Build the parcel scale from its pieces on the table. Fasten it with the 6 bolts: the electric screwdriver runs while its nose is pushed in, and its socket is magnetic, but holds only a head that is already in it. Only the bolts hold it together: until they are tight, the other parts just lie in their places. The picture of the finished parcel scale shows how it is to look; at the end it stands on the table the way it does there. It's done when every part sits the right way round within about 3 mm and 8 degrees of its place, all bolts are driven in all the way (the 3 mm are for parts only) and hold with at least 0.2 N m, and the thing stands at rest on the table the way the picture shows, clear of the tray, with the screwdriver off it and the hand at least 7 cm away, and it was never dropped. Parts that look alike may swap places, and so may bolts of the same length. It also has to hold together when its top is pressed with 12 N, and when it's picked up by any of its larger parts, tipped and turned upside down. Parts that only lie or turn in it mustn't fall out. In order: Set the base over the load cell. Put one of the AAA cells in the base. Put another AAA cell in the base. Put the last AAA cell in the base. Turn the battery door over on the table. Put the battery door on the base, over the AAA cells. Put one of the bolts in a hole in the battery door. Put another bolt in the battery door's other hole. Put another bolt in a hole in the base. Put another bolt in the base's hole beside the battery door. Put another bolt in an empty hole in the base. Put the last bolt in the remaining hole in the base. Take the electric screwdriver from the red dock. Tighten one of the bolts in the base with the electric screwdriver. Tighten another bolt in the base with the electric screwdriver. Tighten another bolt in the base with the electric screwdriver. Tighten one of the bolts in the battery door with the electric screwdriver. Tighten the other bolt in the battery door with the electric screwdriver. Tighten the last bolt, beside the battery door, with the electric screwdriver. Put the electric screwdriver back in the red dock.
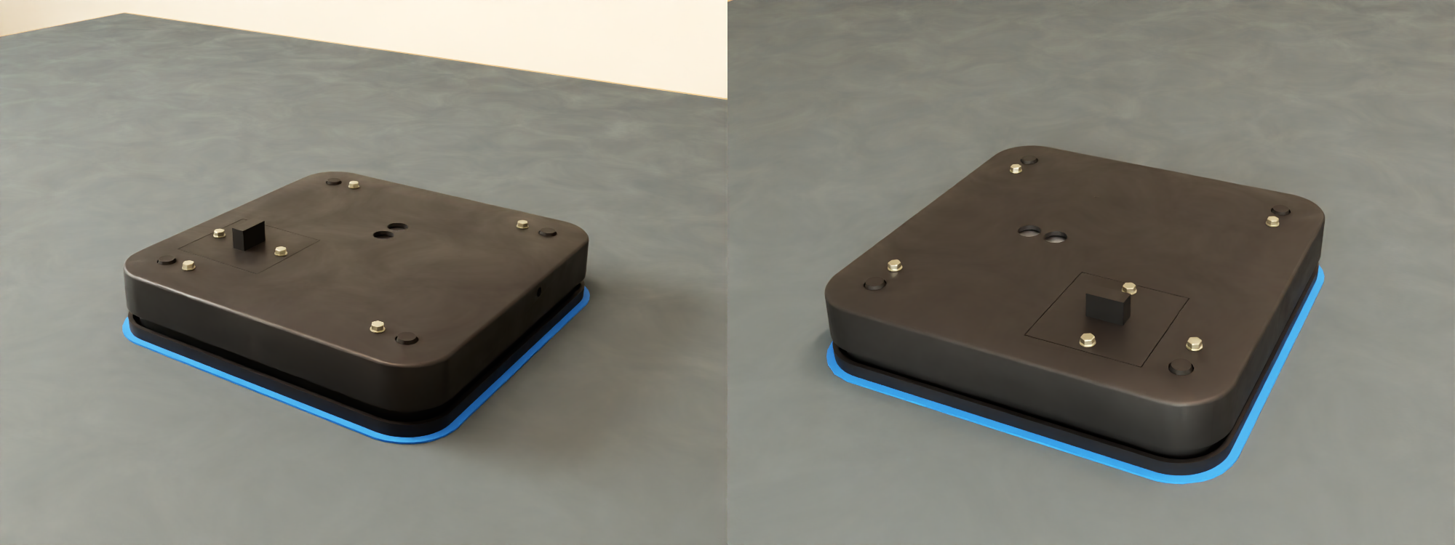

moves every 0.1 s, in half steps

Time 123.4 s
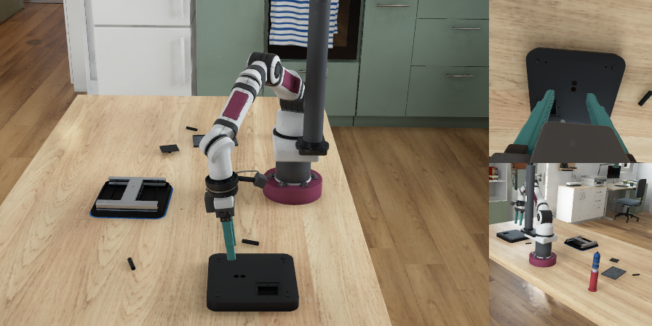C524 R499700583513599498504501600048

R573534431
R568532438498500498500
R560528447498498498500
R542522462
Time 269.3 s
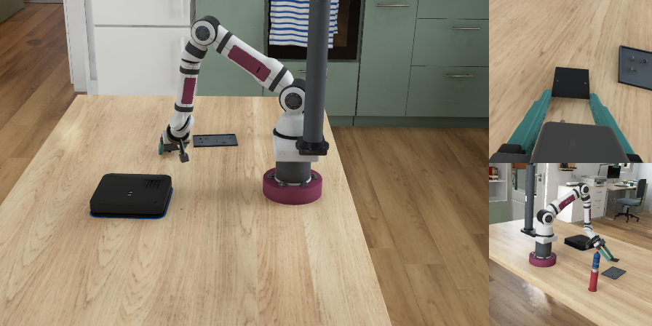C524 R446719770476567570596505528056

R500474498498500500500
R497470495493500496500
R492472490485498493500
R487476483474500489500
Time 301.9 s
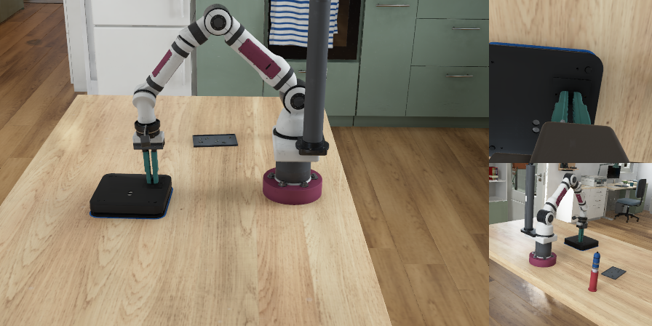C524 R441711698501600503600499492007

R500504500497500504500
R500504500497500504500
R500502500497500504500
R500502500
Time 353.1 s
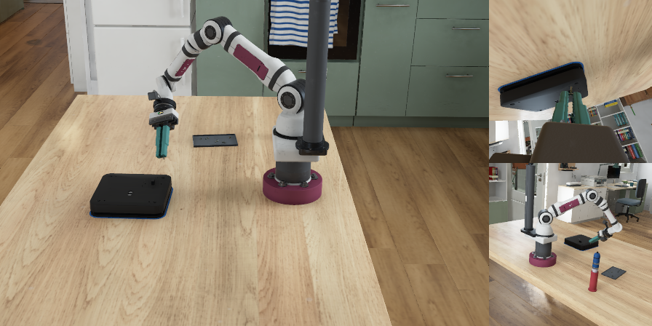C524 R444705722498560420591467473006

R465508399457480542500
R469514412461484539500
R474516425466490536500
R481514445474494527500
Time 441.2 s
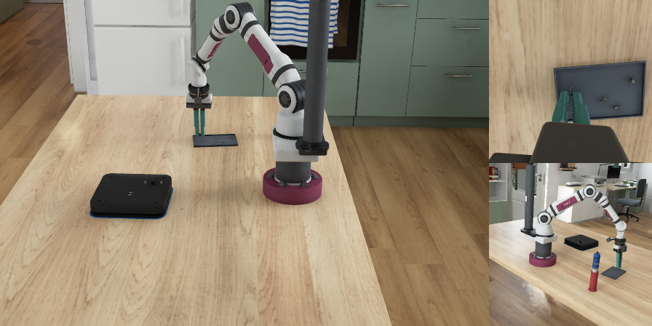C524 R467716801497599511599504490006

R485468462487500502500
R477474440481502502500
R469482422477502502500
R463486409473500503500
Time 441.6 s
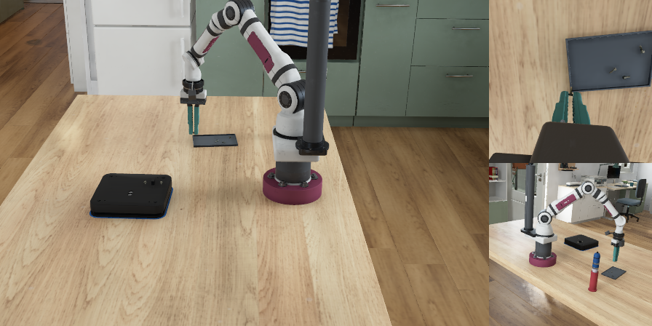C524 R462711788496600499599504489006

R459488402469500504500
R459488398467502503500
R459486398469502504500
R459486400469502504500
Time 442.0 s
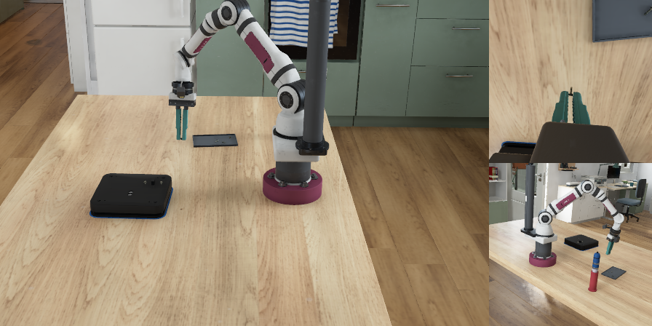C524 R454708768494598479599504487006

R457484399469502504500
R457484399469502504500
R457486399469502504500
R455488401469502504500
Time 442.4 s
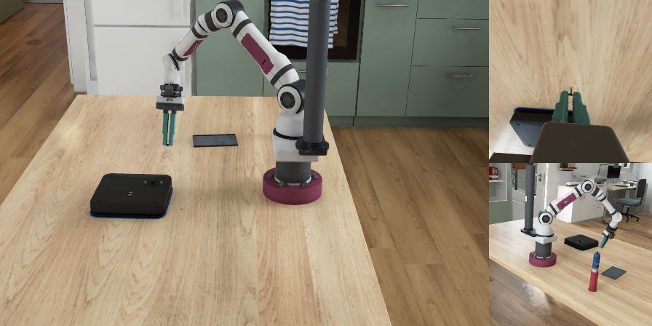C524 R445705748492591459599503486006

R455488401469502504500
R455486401469502504500
R457488401471502504500
R457490401471502504500
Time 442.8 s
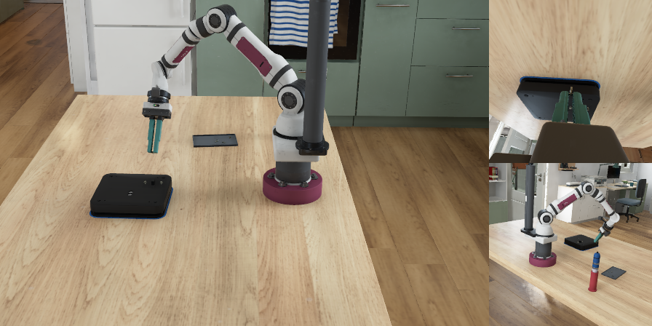C524 R436703728489581442599502484006

R455492401471502504500
R457496401469502504500
R459500402471502504500
R459502402471502504500
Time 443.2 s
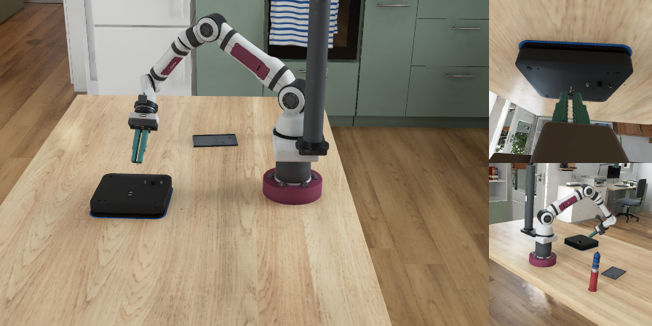C524 R427703708488567427599500484006

R459506402471502502500
R460508404471502502500
R460512404473502505500
R460514406473504505500
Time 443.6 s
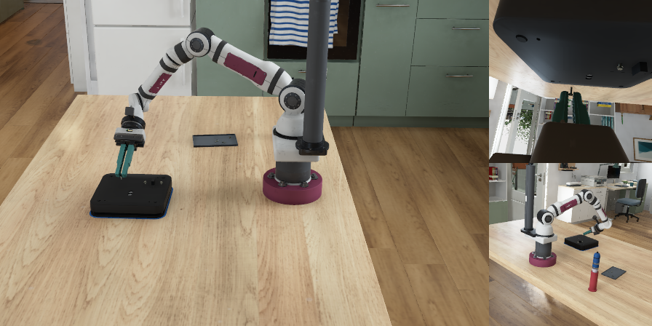C524 R419705688487552416599499484006

R463516411475504503500
R467516422477502502500
R474516438481502502500
R482514458487502502500
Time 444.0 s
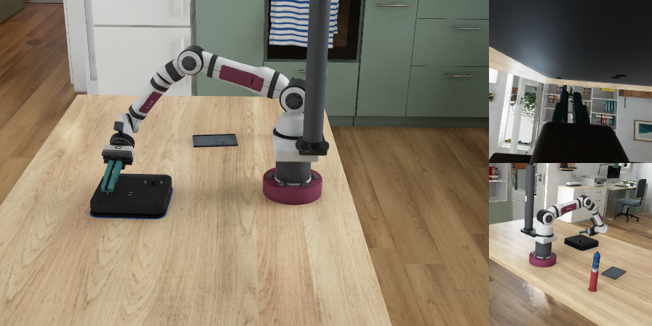C524 R413708673486539409599497483006

R490508478494502501500
R496504491
R498502498
hold
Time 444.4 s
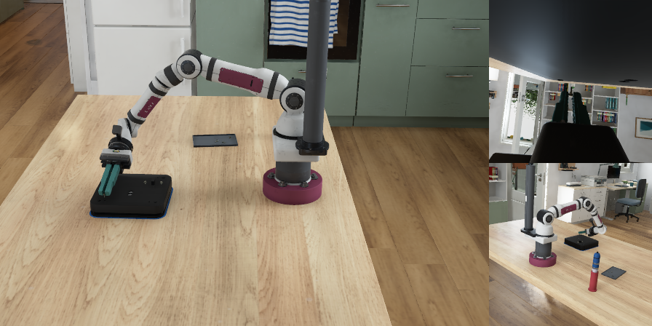C524 R412709671485537409598497483006

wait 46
R500502500
R500506502
R497510504
R497510504
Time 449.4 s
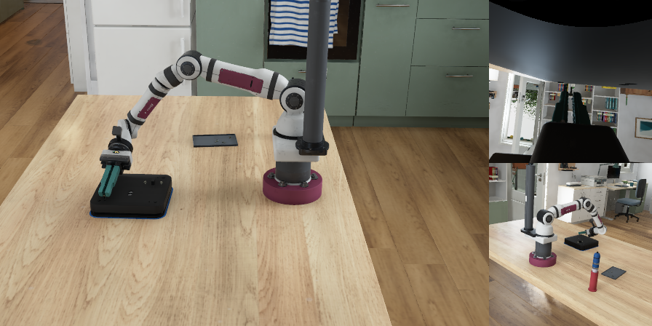C524 R412710672485537408598497483006

R500508502
R500504500
R500502500
R500502498
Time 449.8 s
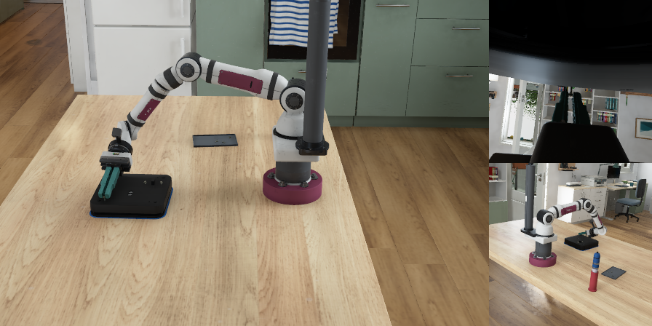C524 R412711672485538409598497483006

hold
R500500500
R500500502
hold
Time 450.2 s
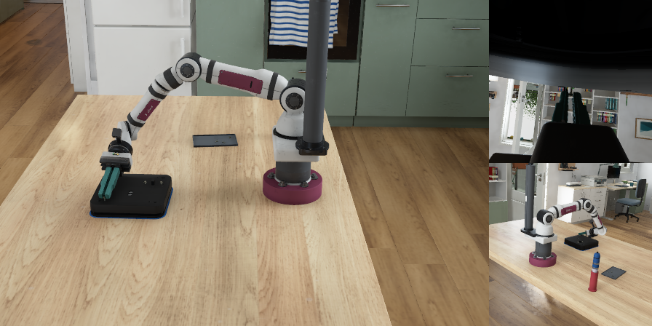C524 R412712672485538409598497483006

R500502500
hold
hold
hold
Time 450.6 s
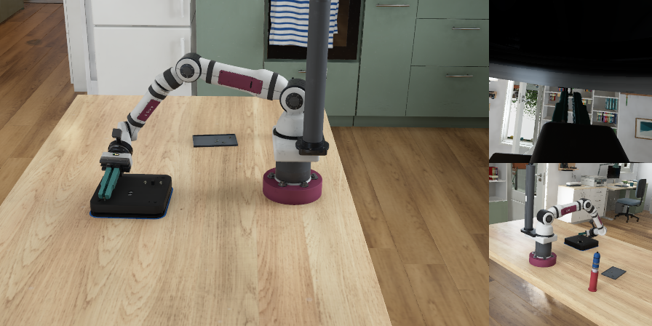C524 R412712672485538409598497483006

hold
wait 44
R500502500
R500506500
R500508500
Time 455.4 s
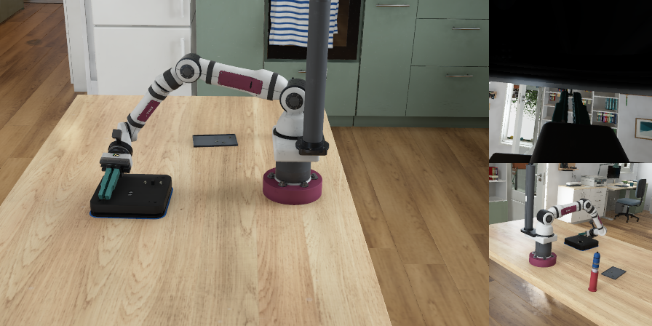C524 R412713672485537408598497483006

hold
hold
hold
hold
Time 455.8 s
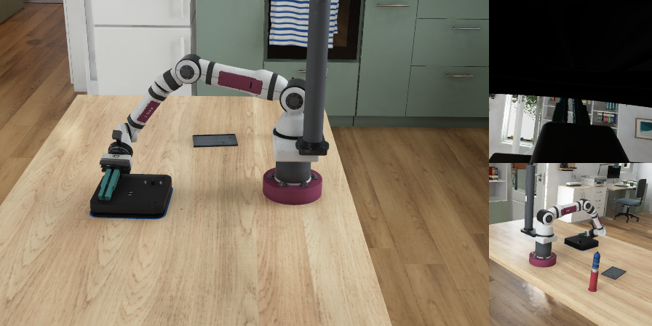C524 R412713672485537408598497483006

hold
hold
hold
hold
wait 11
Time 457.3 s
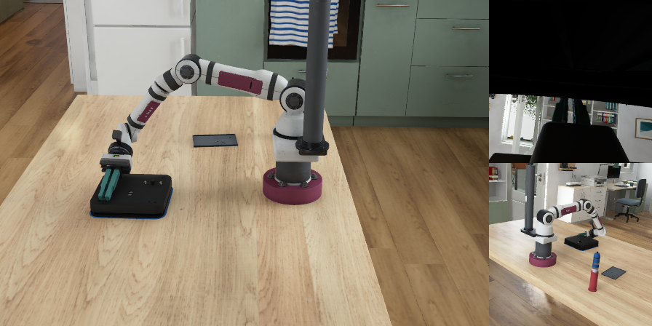C524 R412713672485537408598497483006

hold
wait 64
R500500500500500500515
R500500500500500500507
hold
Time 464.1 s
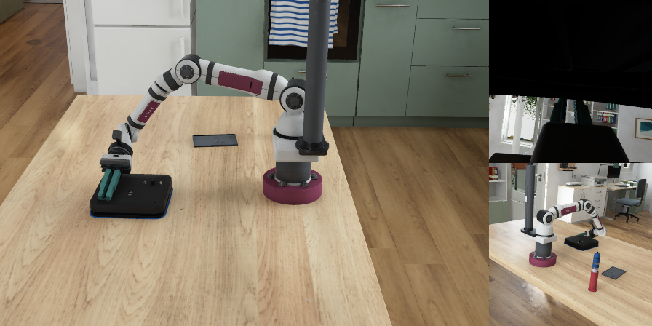C524 R412713672485537408598497483017

hold
hold
R500496500
R500492500
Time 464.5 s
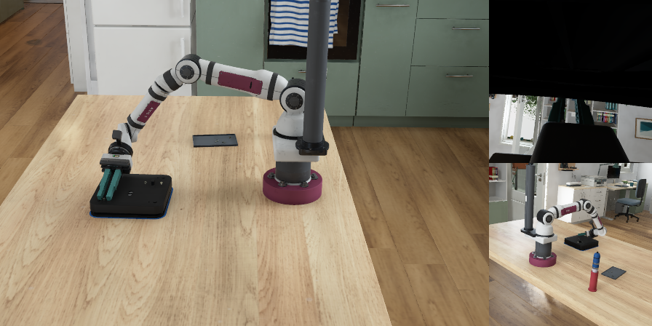C524 R412713672485537408598497483013

R500482500
R502472502
R508466512503498505500
R514466523506496511500
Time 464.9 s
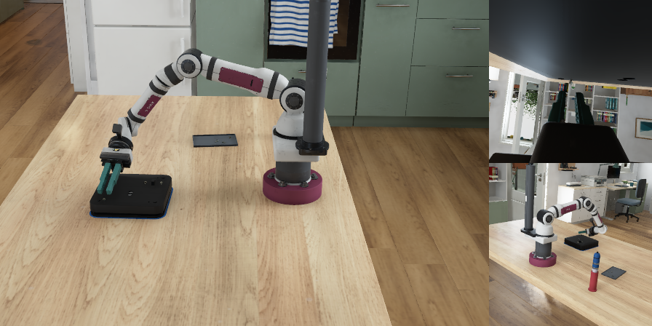C524 R412708673485538409598498483013

R524472542513490519500
R534480562517486526500
R541488580522482533500
R545492589525478538500
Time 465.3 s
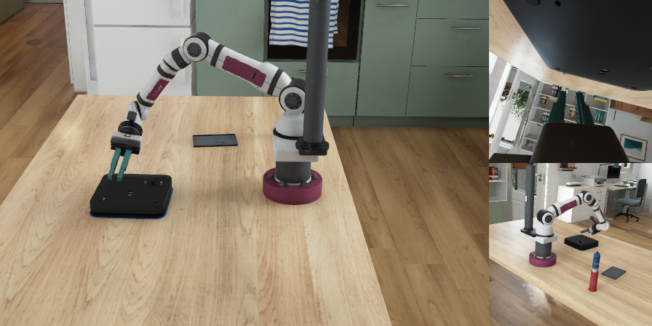C524 R419703685484545412598518491013

R549496592529474539500
R550500594529472537500
R550502594529470537500
R550504594530468535500
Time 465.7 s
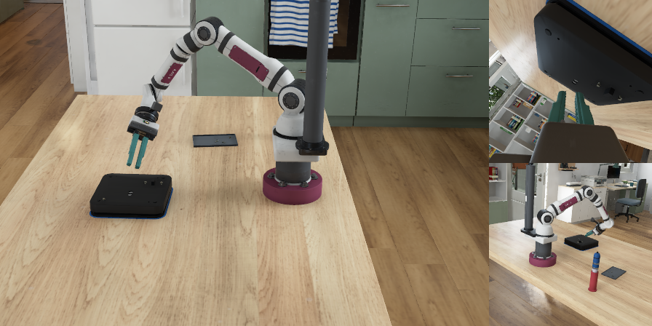C524 R428702704484558420589543514013

R550504594530466535500
R550504594530464535500
R552506594530462533500
R552508594531460531500
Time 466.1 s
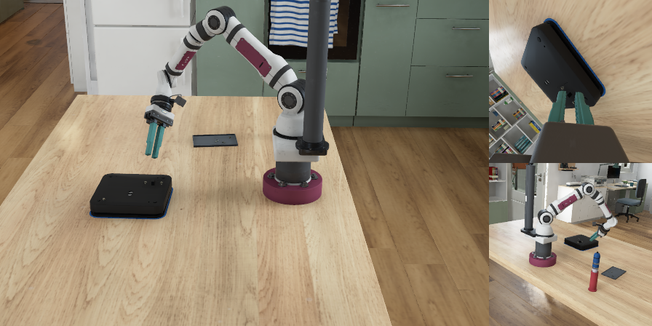C524 R438702722486570430569558543013

R552510594531458529500
R552512594531458529500
R552514594531456527500
R550512594532454525500
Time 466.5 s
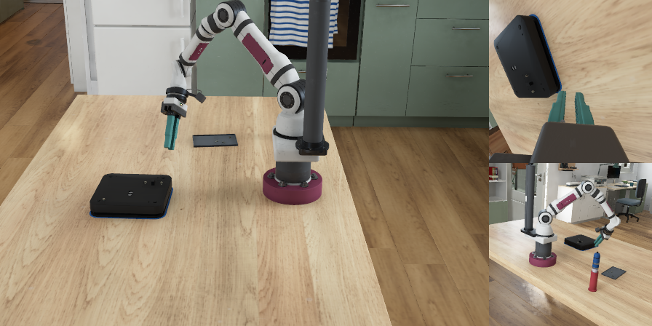C524 R448704741488580442540557571013

R552512596532452525500
R552514598532452523500
R552516598533450521500
R552516598533448517500
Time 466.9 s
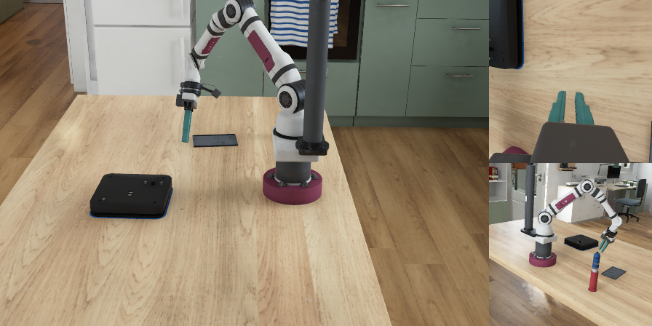C524 R459706760490590457504544590013

R552518596532446515500
R550522596532446513500
R552522596533444511500
R552522596533444509500
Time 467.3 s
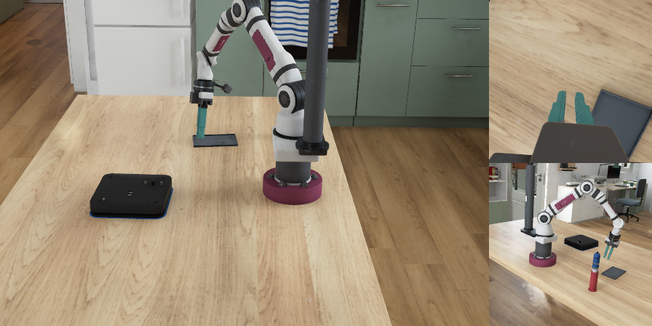C524 R469710779494596474465522591013

R547518589529448506500
R539516577526454503500
R529514559522464502500
R521510539516476501500
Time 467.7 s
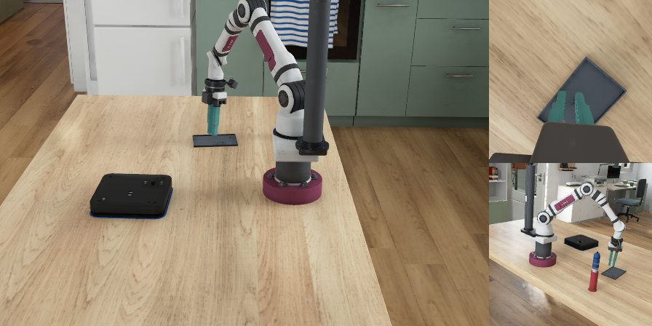C524 R477713793496599489437506578013

R512506521508486500500
R504502509504494499500
hold
hold
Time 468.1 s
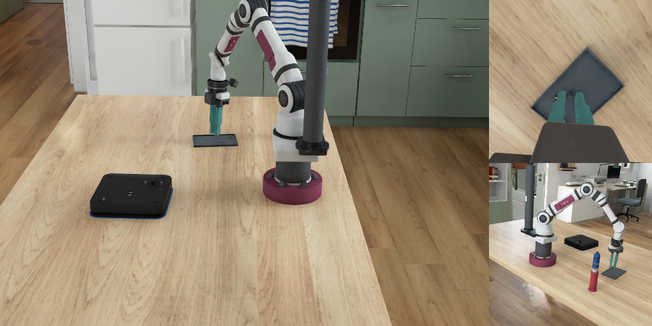C524 R479714796496600493432503574013

hold
hold
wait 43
R502504502
R505508505
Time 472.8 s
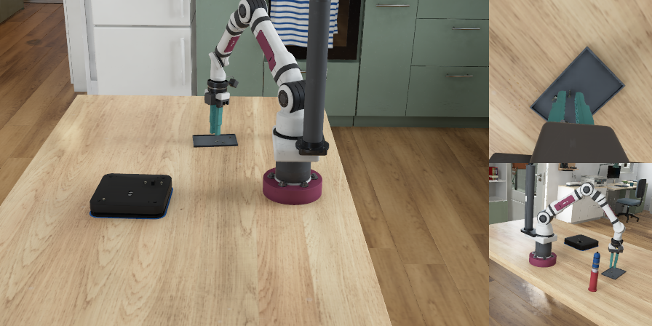C524 R479714796497600493433503574013

R509512508500498500500
R510518510
R510522510500498500500
R511524508500498500500
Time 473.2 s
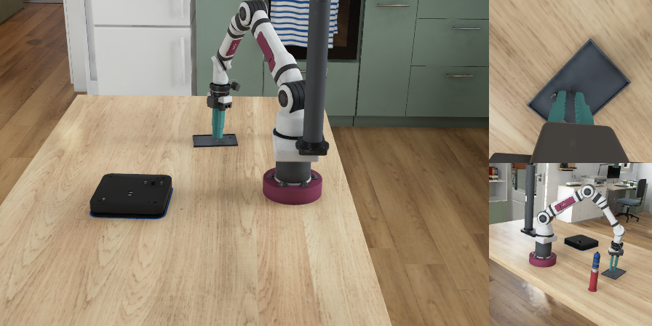C524 R481718798497600493432503573013

R507520506
R504518503
R502512500
R500506500
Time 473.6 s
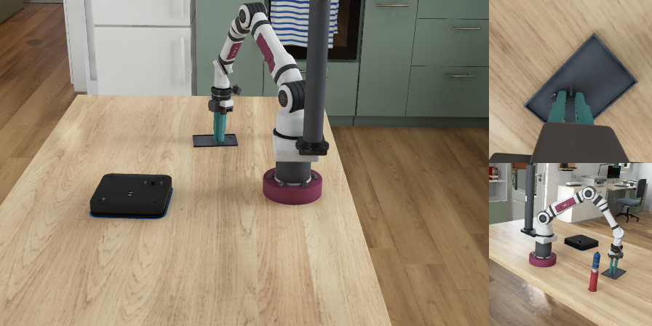C524 R482721799497600493431503573013

hold
R500502500500500500487
hold
hold
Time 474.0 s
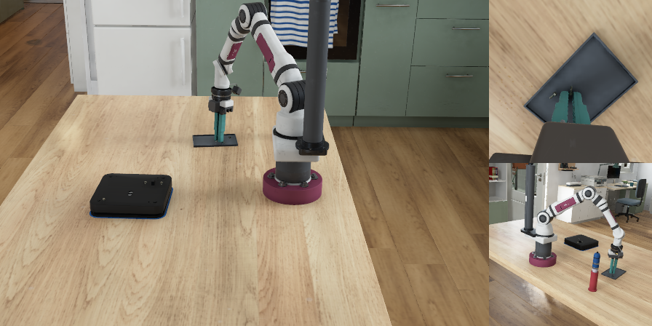C524 R482721799497600493431503573006

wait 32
R500498500
R498494500
R498484500
R500472498
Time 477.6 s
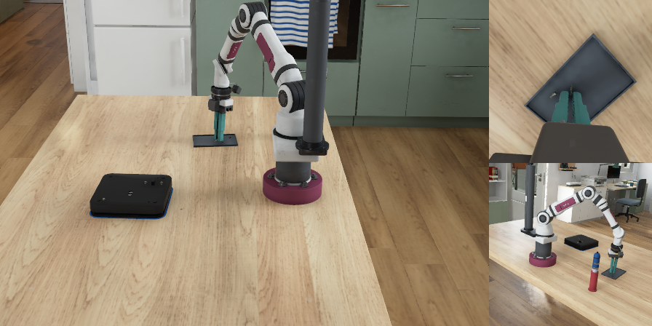C524 R482720799497600493431503573006

R496464489496506497500
R489464475491514496500
R478468457483528493500
R470476435474540487500
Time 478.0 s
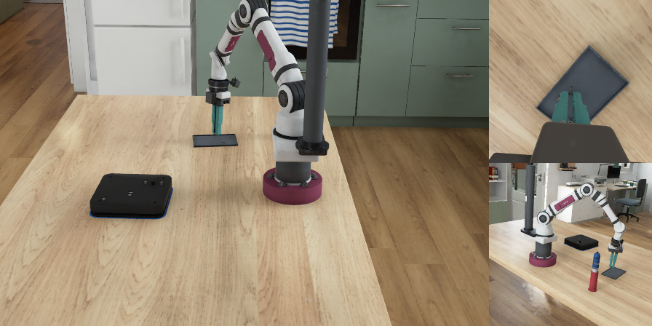C524 R480713794498599488439509579006

R464480417469548481500
R460484404466556477500
R457484399465558472500
R455484399464558468500
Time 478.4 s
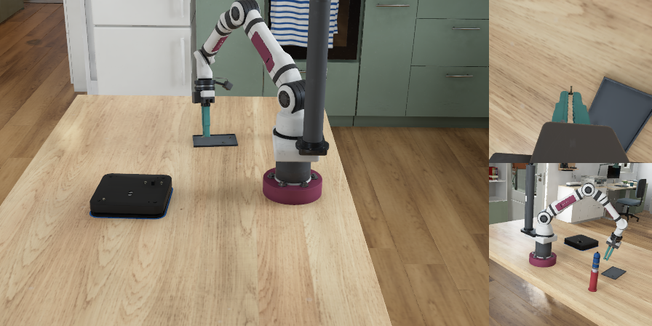C524 R471709776505594466475534591006

R453484399465558462500
R453484399468556459500
R456484397470554455500
R458486398471552453500
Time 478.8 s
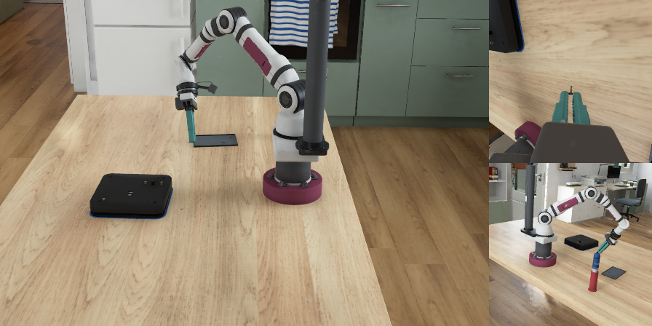C524 R462706757512581443523554581006

R459488398470550449500
R459488400470548445500
R459492400473544441500
R461498400475540440500
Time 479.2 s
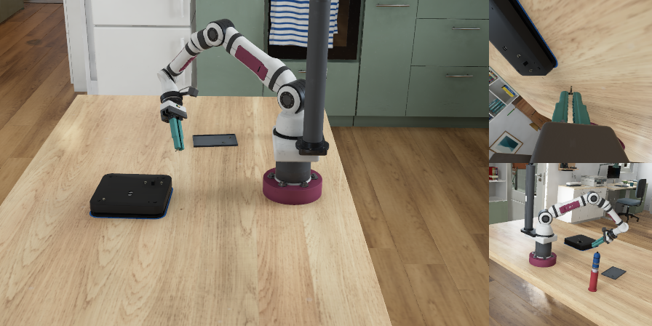C524 R454704737519562424567549556006

R461504402476538436500
R458508404477534434500
R463512411480528439500
R467514422482522445500
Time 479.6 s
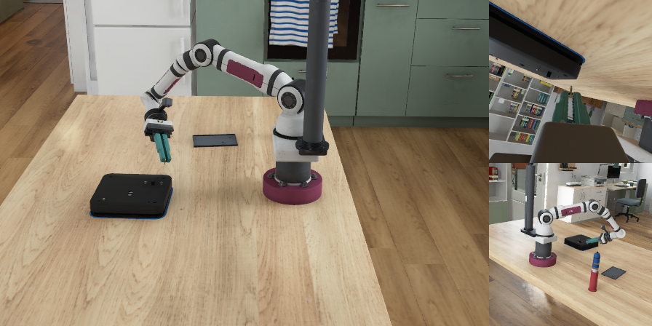C524 R446706718524540411593518533006

R475514442487518454500
R483512462492512470500
R490508480495506483500
R496504491
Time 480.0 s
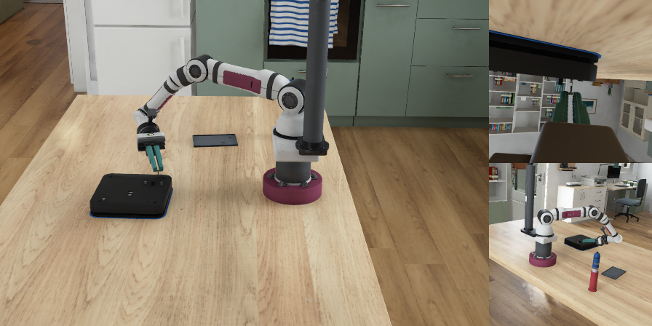C524 R443709709525528407597497525006

hold
hold
hold
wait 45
R500504500
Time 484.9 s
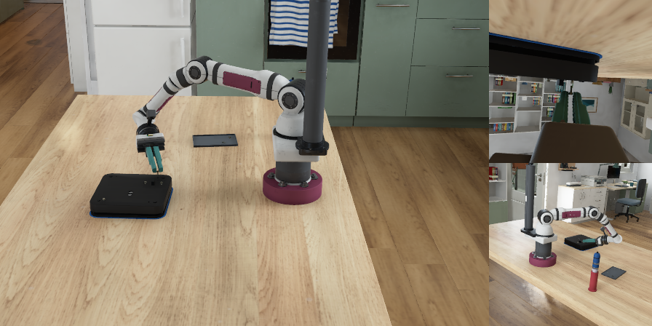C524 R443709708525527407597497525006

R500510500
R500510500
R500508500
R500506500
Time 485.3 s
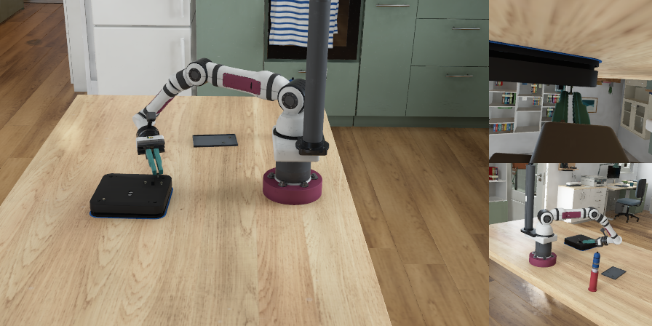C524 R443711708525527407597497525006

R500506500500502500500
hold
hold
hold
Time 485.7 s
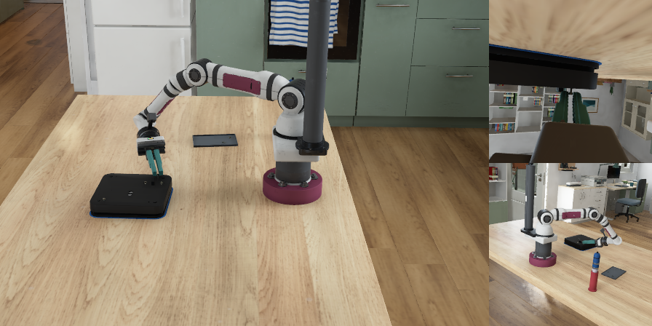C524 R443712708524527407597497524006

hold
hold
R500502500
hold
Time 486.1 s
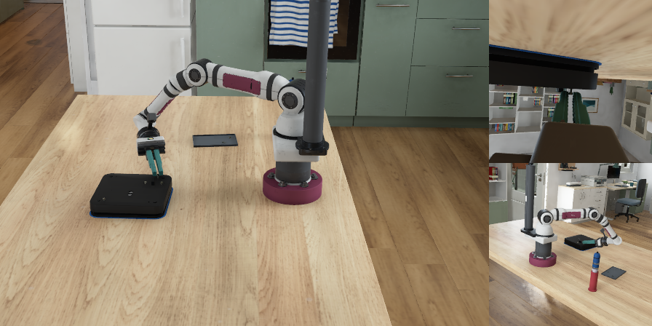C524 R443712708524527407597497524006

hold
hold
hold
hold
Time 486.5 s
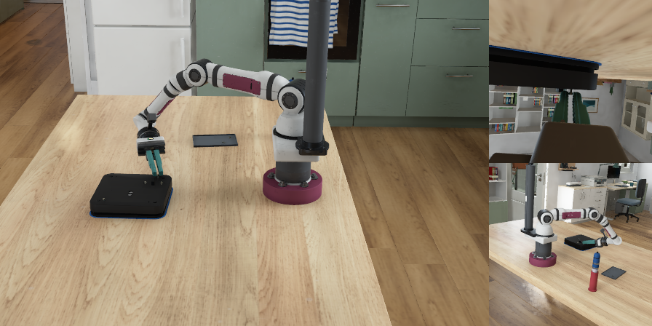C524 R443712708524527407597497524006

hold
hold
hold
hold
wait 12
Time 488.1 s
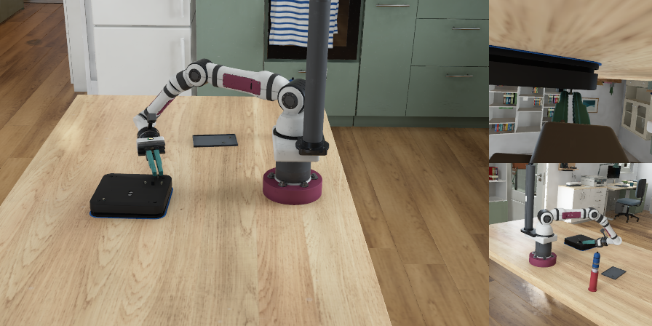C524 R443712708524527407597497524006

hold
hold
hold
hold
hold
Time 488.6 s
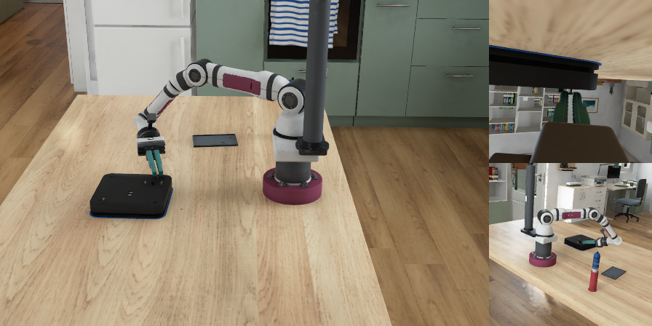C524 R443712708524527407597497524006

hold
hold
hold
hold
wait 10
